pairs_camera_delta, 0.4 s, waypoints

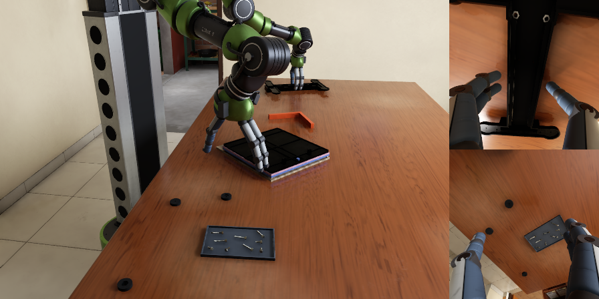R 20 12 831, 1 91 42, 82 24 -53, 126, tips 0 -75 146, 12 74 147, -12 74 147. L 339 -313 1798, 1 91 42, -12 -42 90, 74, tips 0 46 145, 12 -45 147, -12 -45 147. Base. Camera 511, -2 -91 -42

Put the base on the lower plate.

R: position x=+0 y=+0 z=+0 rotation rx=+0.0 ry=+0.0 rz=-0.1 | L: position x=+0 y=+0 z=+0 rotation rx=-0.1 ry=+0.0 rz=+0.0 grip=-10 thumb thumb_x=+0 thumb_y=-5 thumb_z=+0 index index_x=+0 index_y=+5 index_z=+0 middle middle_x=+0 middle_y=+5 middle_z=+0 | base forward=+0 left=+0 turn_left=+0.0
